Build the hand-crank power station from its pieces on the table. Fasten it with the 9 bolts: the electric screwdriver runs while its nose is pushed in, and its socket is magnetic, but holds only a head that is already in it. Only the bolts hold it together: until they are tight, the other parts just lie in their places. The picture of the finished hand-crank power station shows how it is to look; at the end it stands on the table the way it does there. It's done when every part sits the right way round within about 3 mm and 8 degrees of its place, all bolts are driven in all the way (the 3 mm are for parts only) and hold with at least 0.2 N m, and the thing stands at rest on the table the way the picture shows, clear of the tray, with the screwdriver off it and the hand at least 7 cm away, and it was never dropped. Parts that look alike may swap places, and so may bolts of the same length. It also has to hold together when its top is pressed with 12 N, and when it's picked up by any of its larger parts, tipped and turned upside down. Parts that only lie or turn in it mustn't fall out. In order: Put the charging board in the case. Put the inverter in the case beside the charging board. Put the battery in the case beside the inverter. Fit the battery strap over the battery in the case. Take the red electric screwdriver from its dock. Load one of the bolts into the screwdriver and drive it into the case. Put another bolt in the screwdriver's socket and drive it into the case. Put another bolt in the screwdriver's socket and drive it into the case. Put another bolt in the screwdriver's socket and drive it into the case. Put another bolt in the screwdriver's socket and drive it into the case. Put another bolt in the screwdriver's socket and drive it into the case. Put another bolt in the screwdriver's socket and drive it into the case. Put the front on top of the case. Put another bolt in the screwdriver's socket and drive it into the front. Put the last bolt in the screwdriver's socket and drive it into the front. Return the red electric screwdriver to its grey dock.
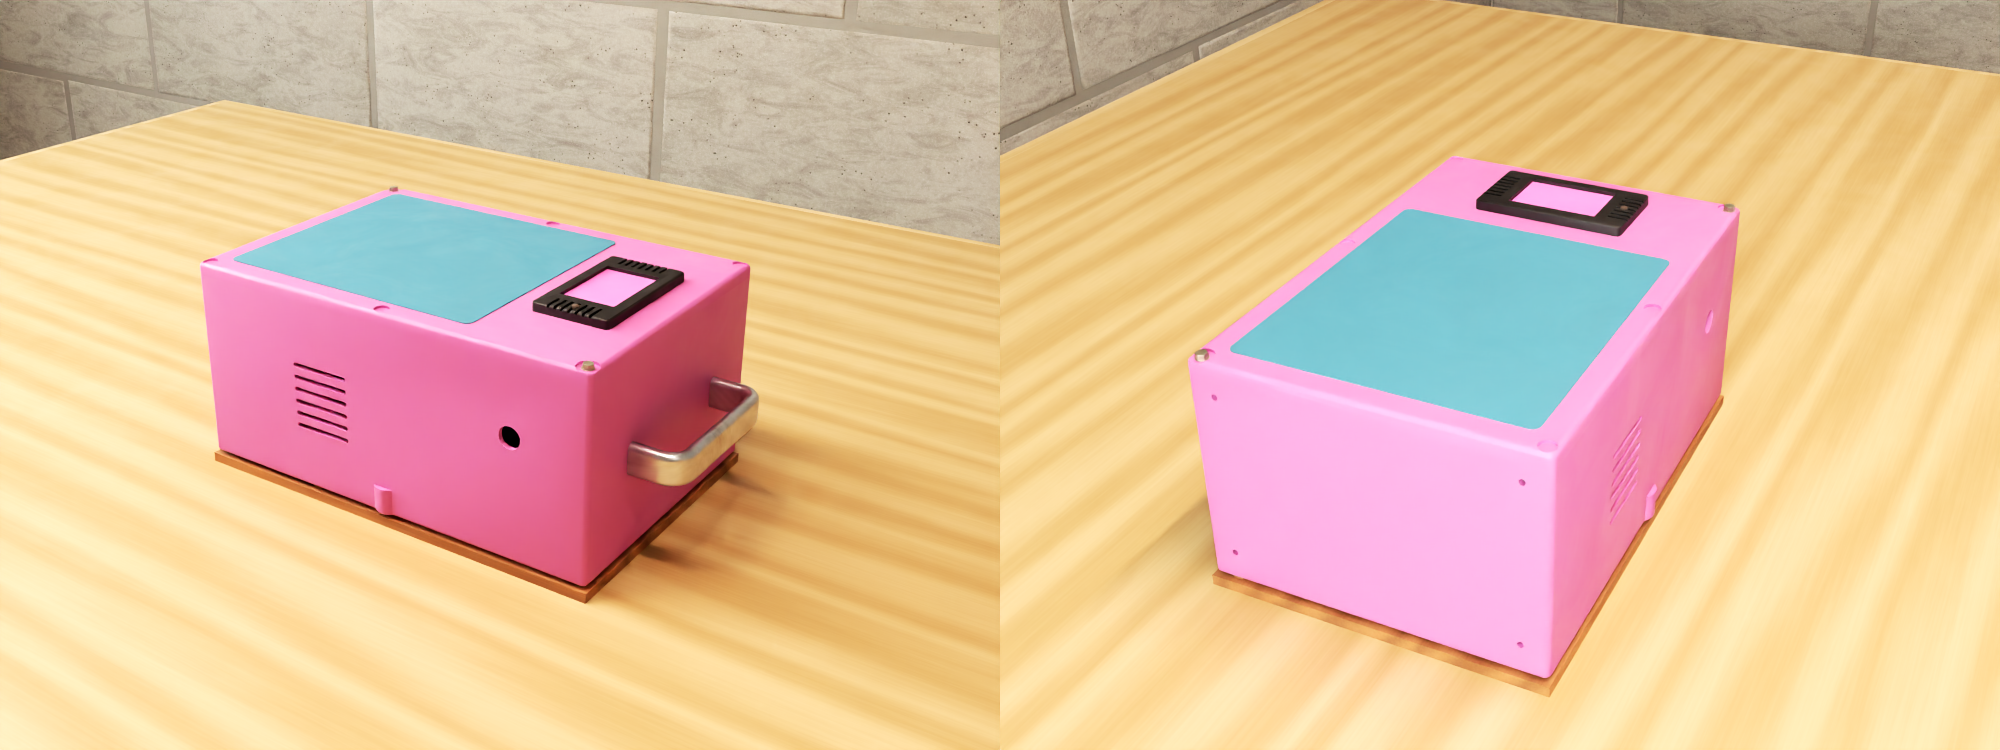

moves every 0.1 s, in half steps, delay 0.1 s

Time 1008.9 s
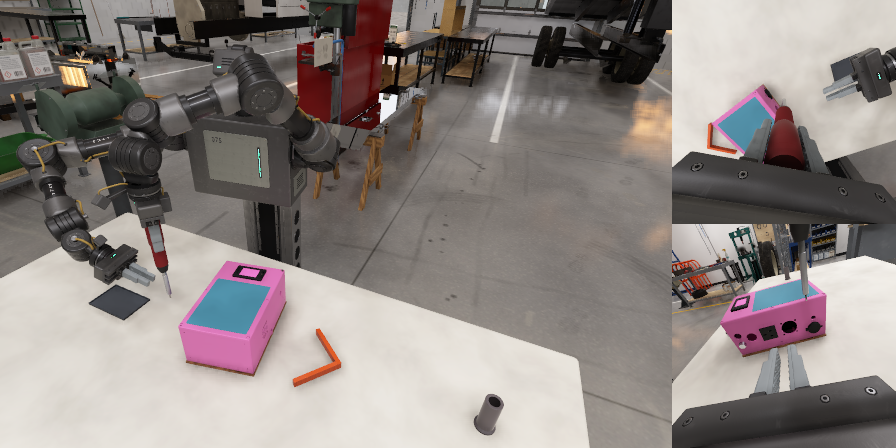C532 R381673449589538476474499403012e289614512 L406628426499600500451499587034e460543466

R414518547518498563500 L546492432e513520475
R419516546516498563500 L535496448
R414518549517500565500e505438504 L524502465
R407510549517500565500 L515496475e503512490
R407512551519498566500e517450484 L507500490
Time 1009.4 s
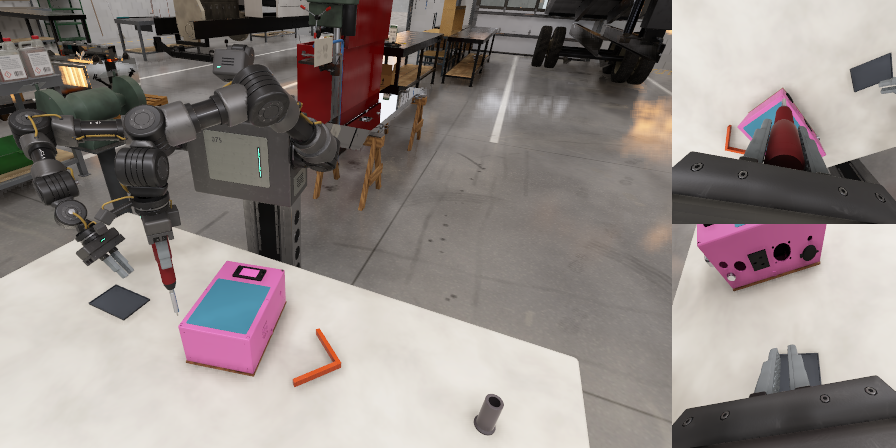C532 R358677462555582485475499403012e286594518 L416627411499600500450500587034e464548460

R407510549517498565500
R418506540514500560500 L500500500
R431504533513500551500e529468462
R452504524511500536500
R469502514508500525500e515498477
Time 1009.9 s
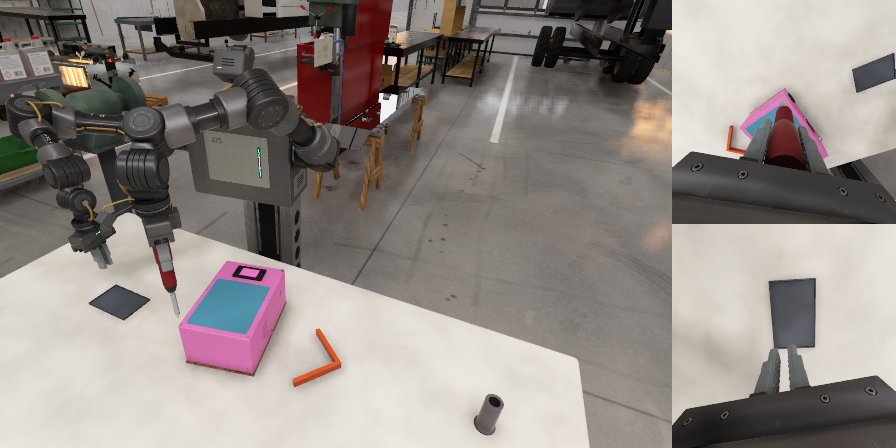C532 R337679472508600497475499403012e292583513 L416627410500600500450500587034e464550459

R483500508
hold
R499500502
hold
hold
hold
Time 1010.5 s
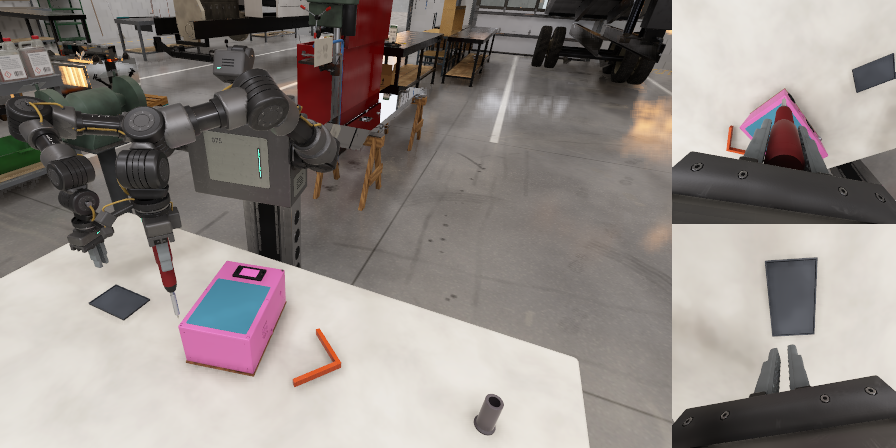C532 R334679474500600499475499403012e294583510 L416627410500600500450500587034e464550459

hold
hold
hold
hold
hold
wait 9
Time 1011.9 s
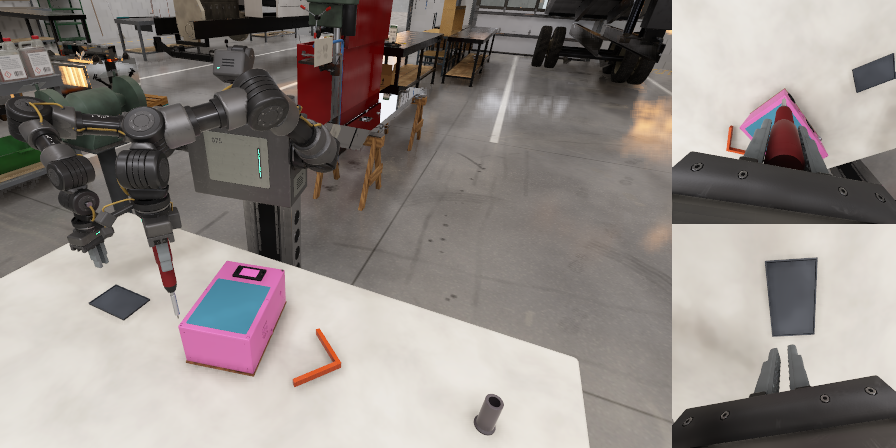C532 R334680473500600499475499403012e294583510 L416627410500600500450500587034e464550459

hold
hold
hold
hold
hold
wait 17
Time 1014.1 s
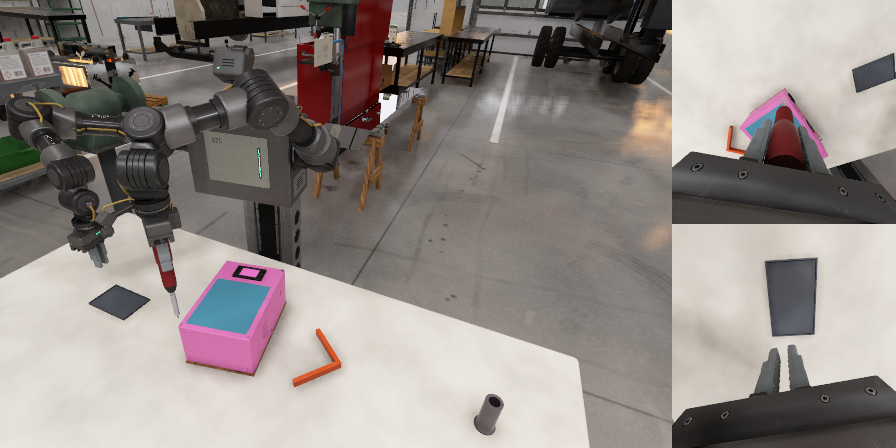C532 R334680473500600499475499403012e294583510 L416627410500600500450500587034e464550459

hold
hold
hold
hold
hold
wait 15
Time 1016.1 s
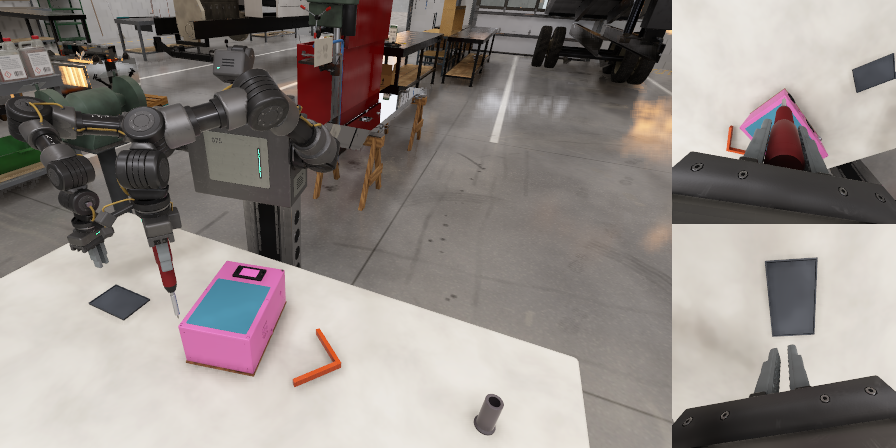C532 R334680473500600499475499403012e294583510 L416627410500600500450500587034e464550459

hold
hold
hold
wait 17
L499498502
L501504502
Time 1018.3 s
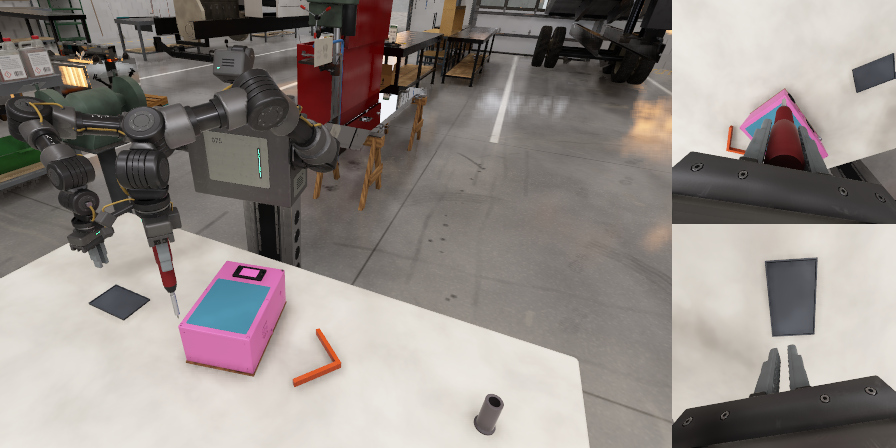C532 R334680473500600499475499403012e294583510 L416627410500600500450500587034e464550459

L501512502
L501518502
L501520504
L501516502
L501510502
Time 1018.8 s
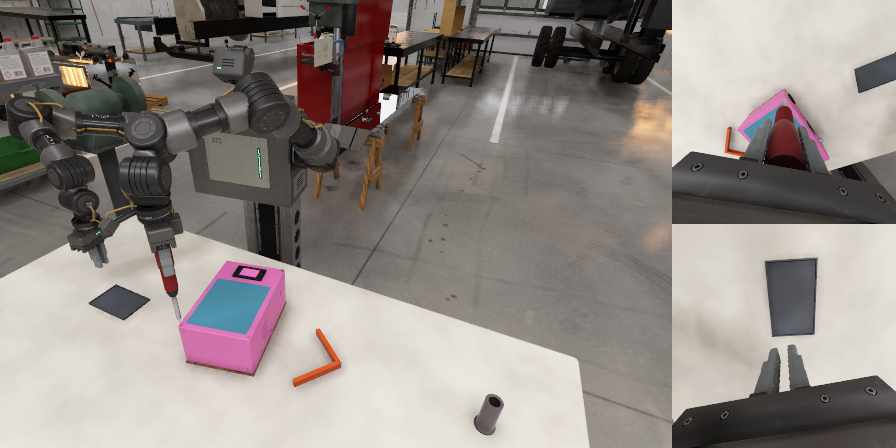C532 R334680473500600499475499403012e294583510 L416632411500600500450500587034e465551457

L502506501
L502504501
L502502501
hold
L499500502
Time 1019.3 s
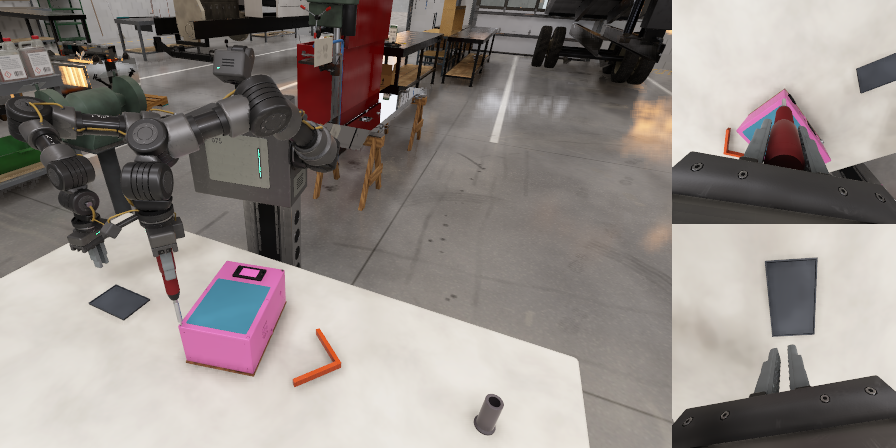C532 R334680473500600499475499403012e294583510 L417633411500600500450500587034e465552456

L499502502
L499502502
L501502502
hold
L500502500
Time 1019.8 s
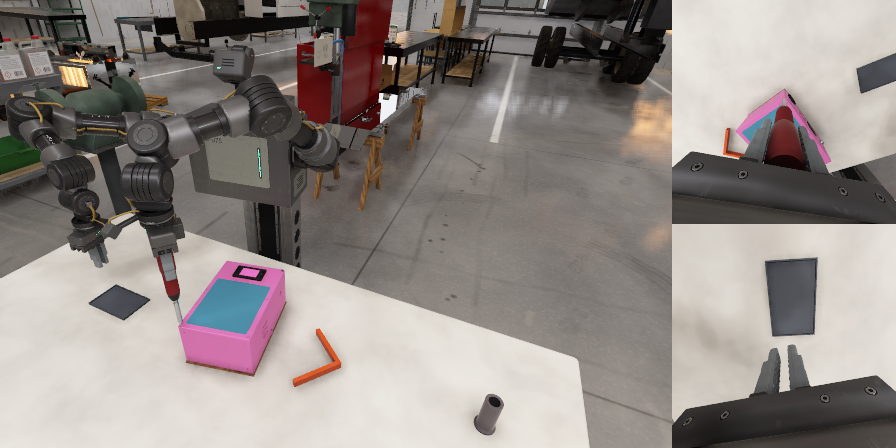C532 R334679474500600499475499403012e294583510 L416634411500600499450500587034e466553456

L500504500
L500506500
hold
hold
hold
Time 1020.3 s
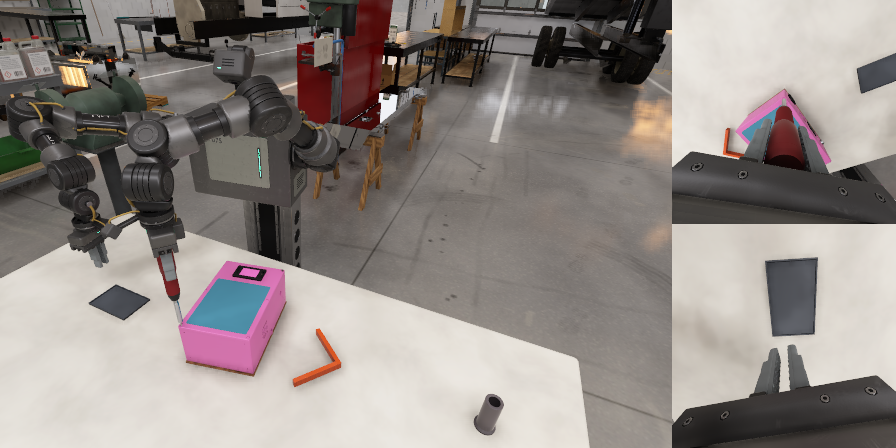C532 R334679474500600499475499403012e294583510 L416634411500600499450500587034e466553456

hold
hold
hold
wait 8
L498502499
L499500498
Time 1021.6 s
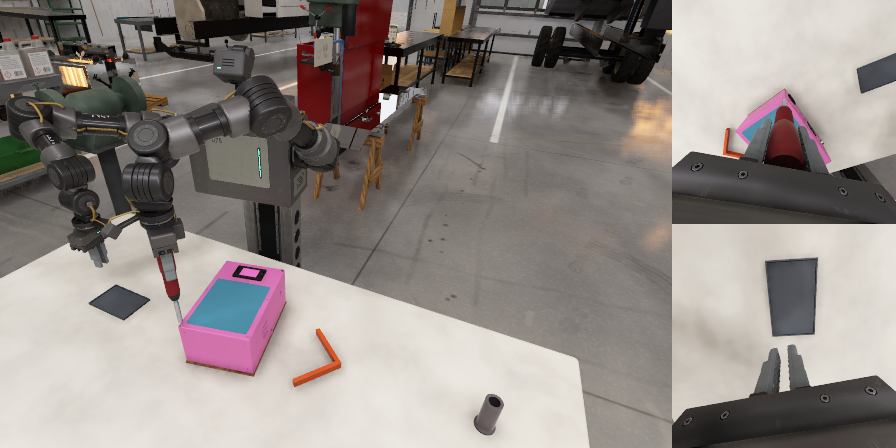C532 R334679474500600499475499403012e294583510 L416634411500600499450500587034e466553456

L499498498
L499496498
L500496500
L499494502
L499496502
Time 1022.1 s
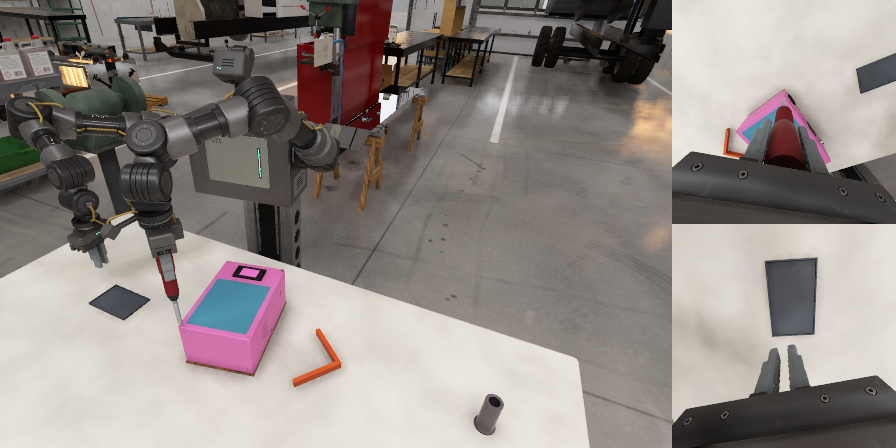C532 R334680473500600499475499403012e294583510 L416634411500600500450500587034e465553456

hold
L500500500
L500502500
L499502502
hold
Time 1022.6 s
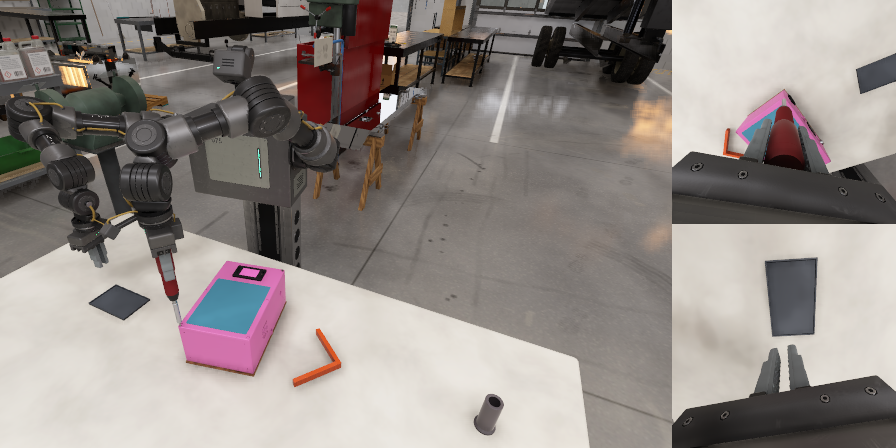C532 R334679473500600499475499403012e294583510 L416634411500600500450500587034e465553456

L499502502
L501504502
hold
hold
L500504500
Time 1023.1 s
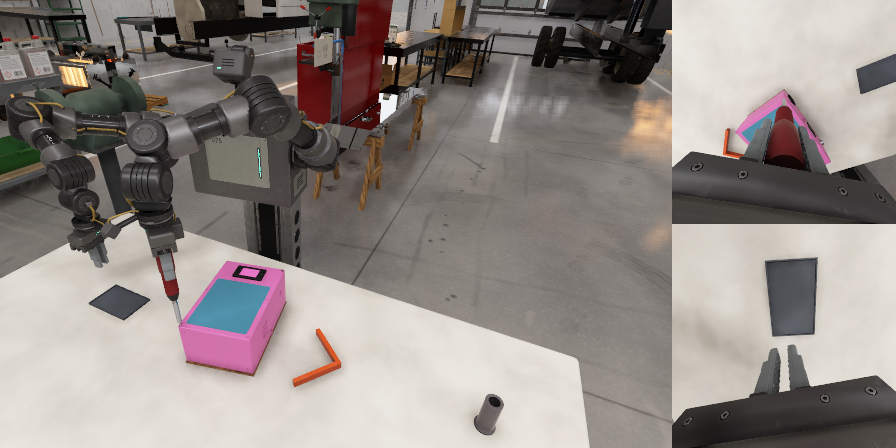C532 R334679474500600499475499403012e294583510 L416634411500600499450501587034e465553456

hold
hold
hold
hold
hold
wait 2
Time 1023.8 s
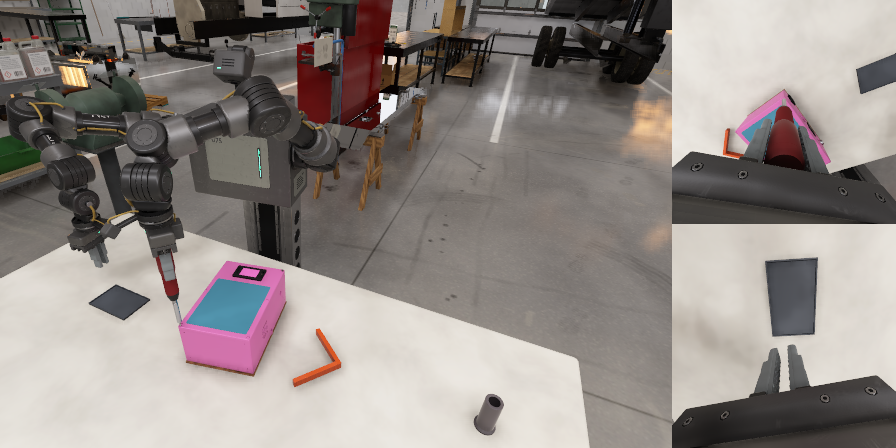C532 R334679474500600499475499403012e294583510 L416634411500600499450501587034e465553456

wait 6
L502502501
L502500501
L501498502
L499496502
L499492502
hold
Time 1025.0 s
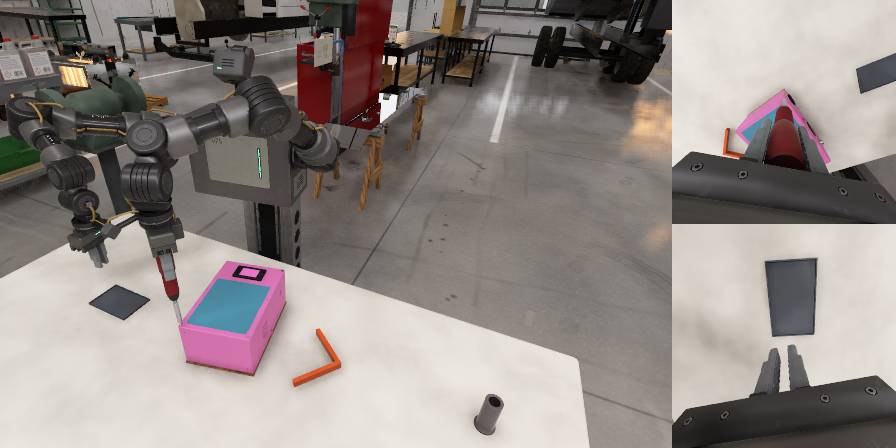C532 R334680473500600499475499403012e294583510 L416634411500600500450500587034e465553456

L502496501
hold
L502500501
L500502500
hold
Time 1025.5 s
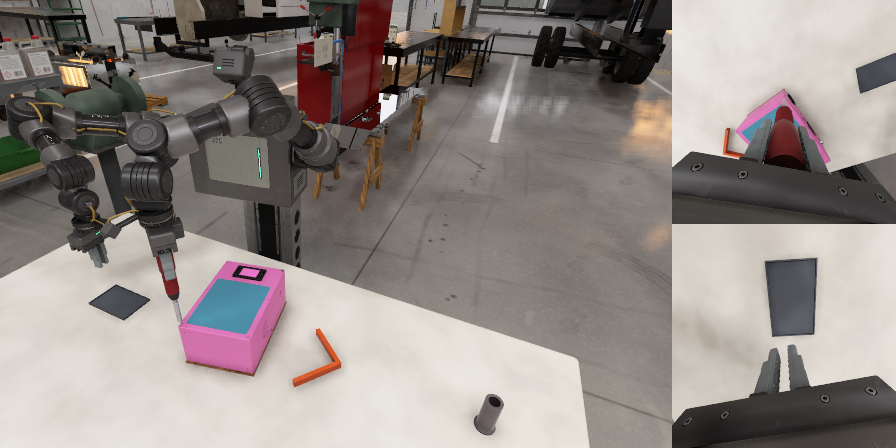C532 R334679473500600499475499403012e294583510 L416634411500600500450500587034e465552456

L500500500
hold
L502500501
L502500501
L499500502
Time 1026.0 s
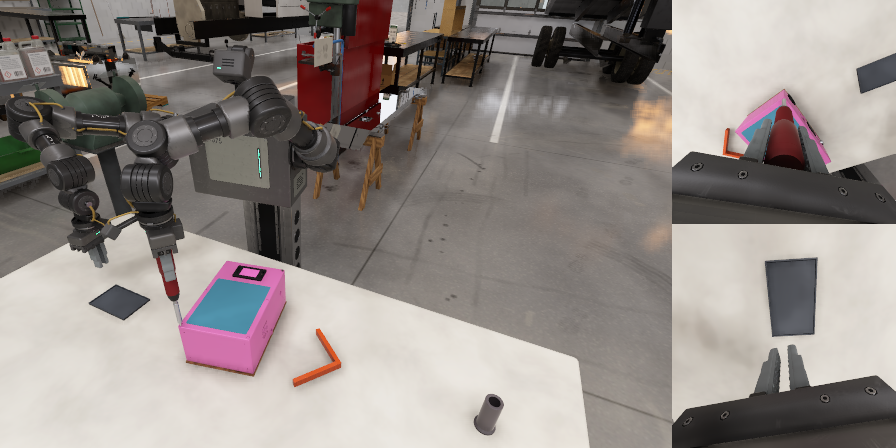C532 R334680473500600499475499403012e294583510 L416635411500600500450500587034e465553456

L499500502
hold
hold
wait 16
L502498501
L502500501
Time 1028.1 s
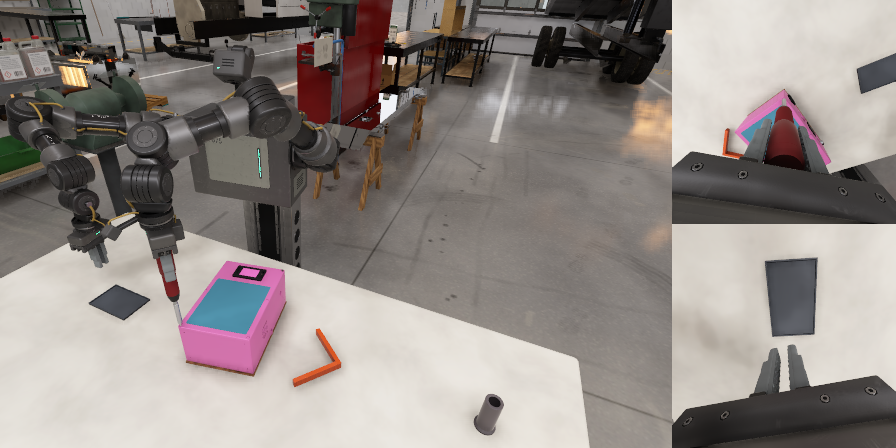C532 R334680473500600499475499403012e294583510 L416635411500600499450500587034e465553455

hold
L500500500
L500500500
L499500502
L501500502
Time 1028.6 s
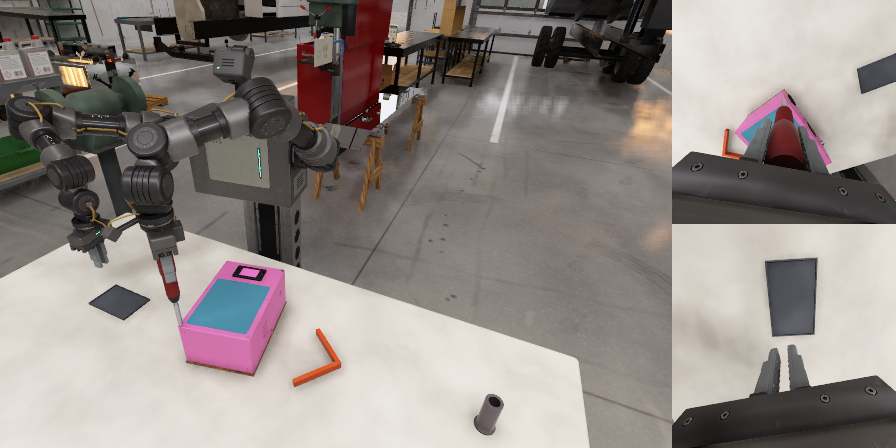C532 R334680473500600499475499403012e294583510 L416636411500600500450500587034e465553455

L501500502
L501500502
L500500500
L500502500
hold
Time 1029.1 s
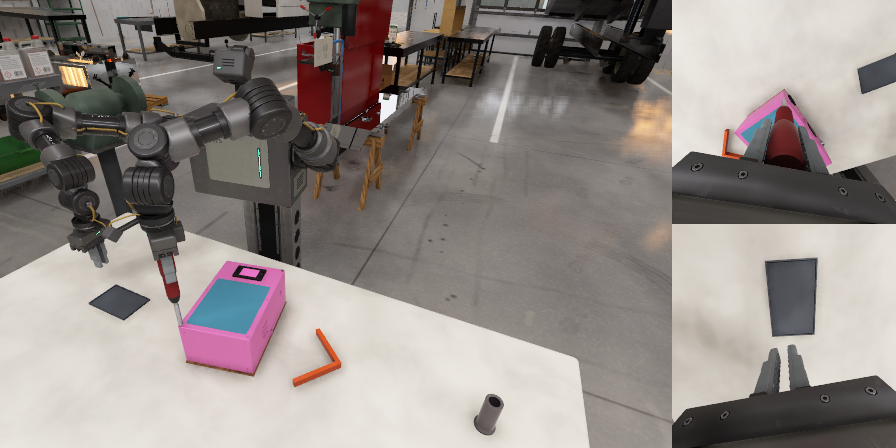C532 R334679474500600499475499403012e294583510 L416636411500600499450500587034e466554455

L502506501
L502508501
hold
L501508498
hold
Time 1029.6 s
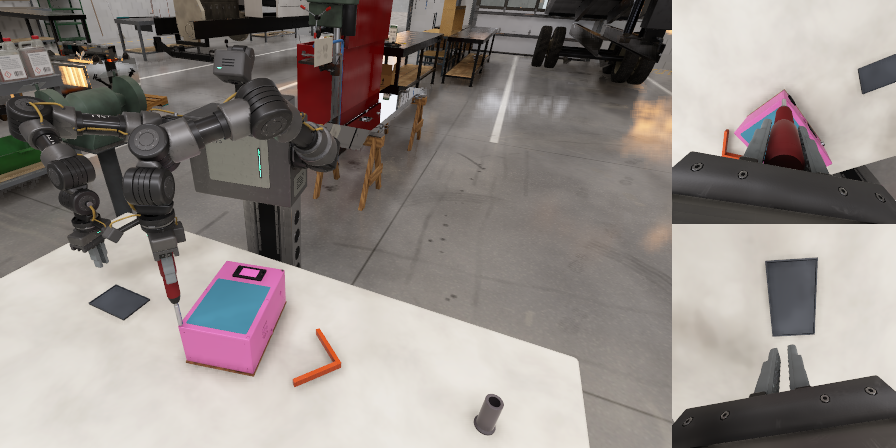C532 R334679474500600499475499403012e294583510 L416636411499600499450500587034e466554455

hold
hold
hold
L502508501
hold
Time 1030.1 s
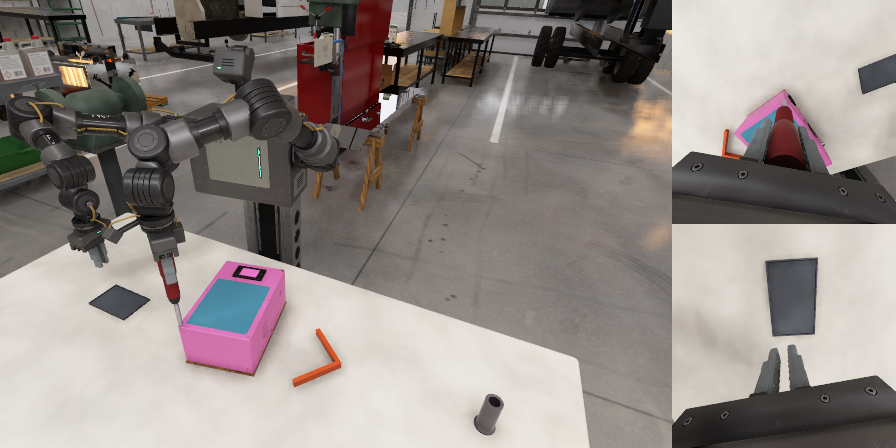C532 R334679474500600499475499403012e294583510 L416637411499600499450500587034e466554455

L500508500
hold
hold
hold
hold
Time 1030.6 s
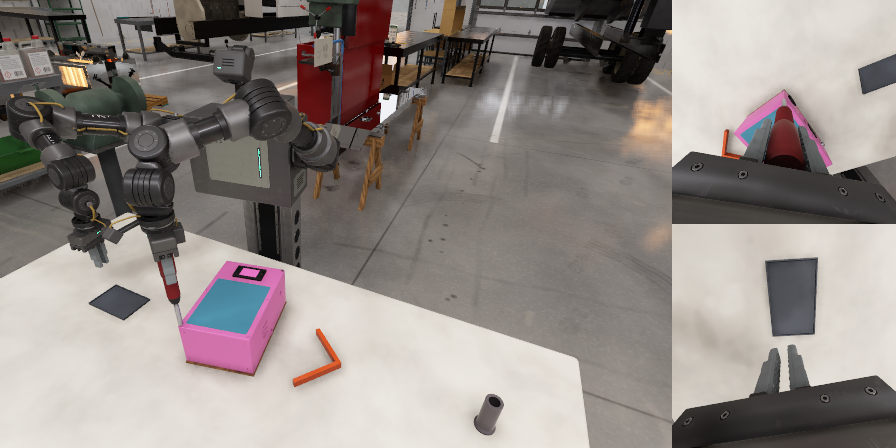C532 R334679474500600499475499403012e294583510 L416637411500600499450500587034e466554455

L501506498
hold
hold
hold
hold
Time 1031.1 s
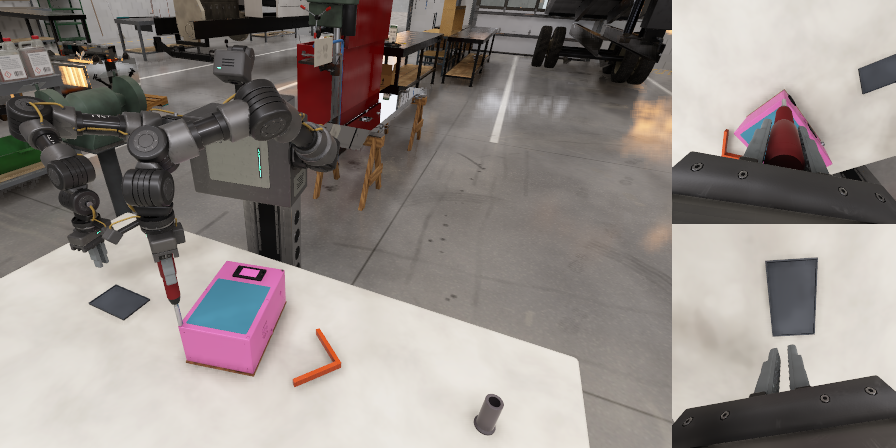C532 R334679474500600499475499403012e294583510 L416637411500600500450500587034e466554455

hold
hold
hold
hold
hold
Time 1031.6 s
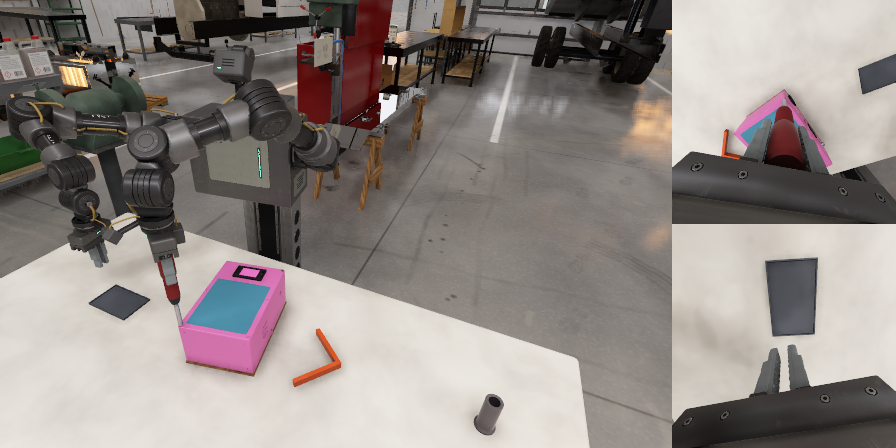C532 R334679474500600499475499403012e294583510 L416637411500600500450500587034e465554455

hold
hold
hold
hold
hold
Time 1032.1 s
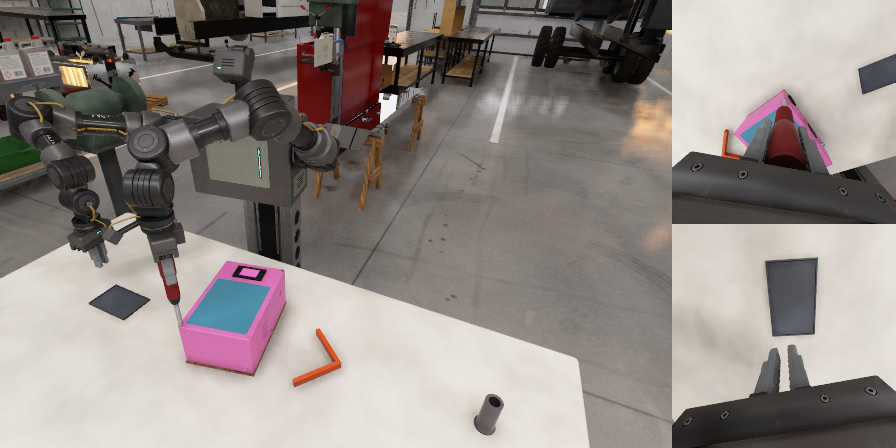C532 R334679474500600499475499403012e294583510 L416637411500600500450500587034e465554455

hold
L500506500
hold
L500506500
L500506500
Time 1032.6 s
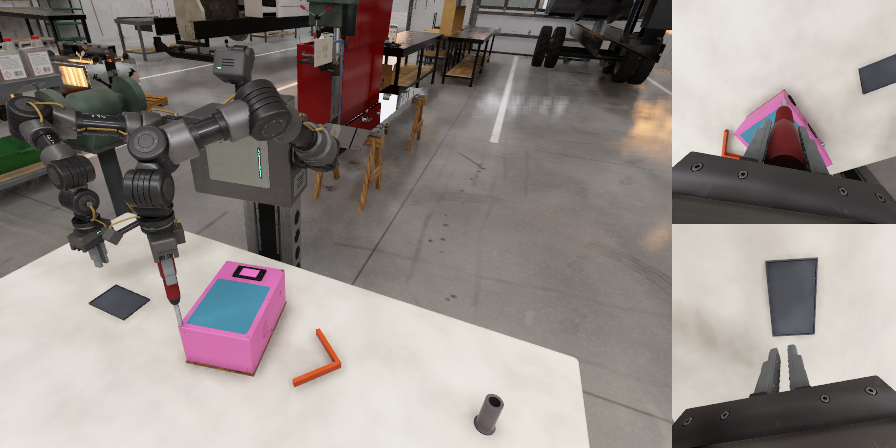C532 R334679474500600499475499403012e294583510 L416637411500600499450500587034e465554455

hold
hold
L502508501
hold
hold
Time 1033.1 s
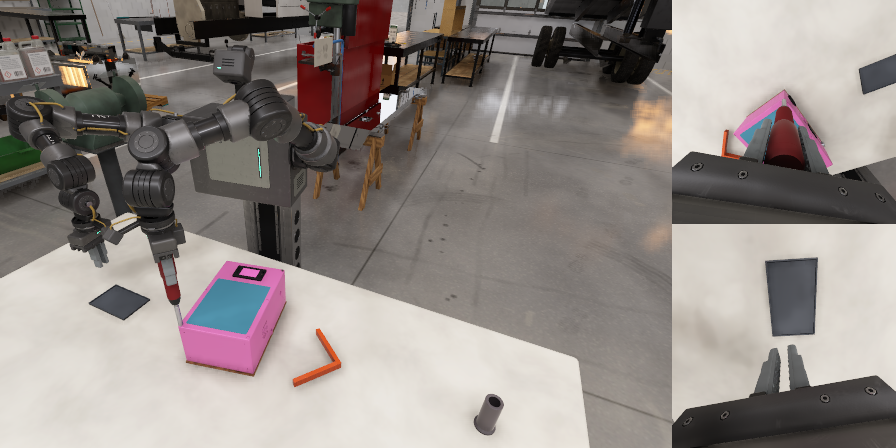C532 R334679474500600499475499403012e294583510 L416638411500600499450501587034e466554454

hold
hold
hold
L502508501
hold
